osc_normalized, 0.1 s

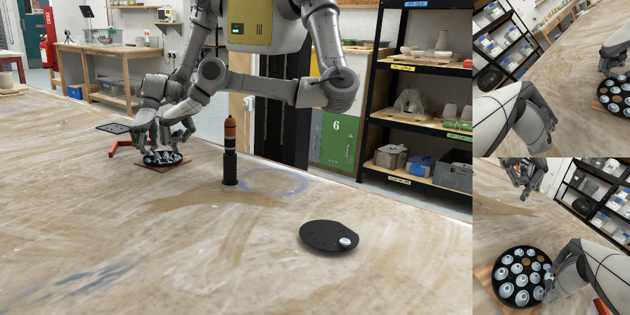R 556 -44 26, -2 12 -99, 93 37 3, 4, tips 17 36 122, 18 65 123, 7 48 73, -11 45 65. L 609 163 104, 0 0 -100, -91 42 0, 0, tips 22 -48 87, 19 -51 134, 7 -48 80, -11 -43 71. Base. Camera 1237 966 457, -69 -63 -35, -68 74 1

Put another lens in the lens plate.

[0.003, -0.003, -0.006, 0.000, 0.000, 0.000, 1.00, 0.000, 0.000, 0.000, 0.000, 0.000, 0.000, 0.000, 0.000, 0.000, 0.000, 0.000, 0.000, 0.000, 0.000, 0.000, 0.000, 0.000, 0.000, 1.00, 0.000, 0.000, 0.000, 0.000, 0.000, 0.000, 0.000, 0.000, 0.000, 0.000, 0.000, 0.000, 0.000, 0.000, 0.000]
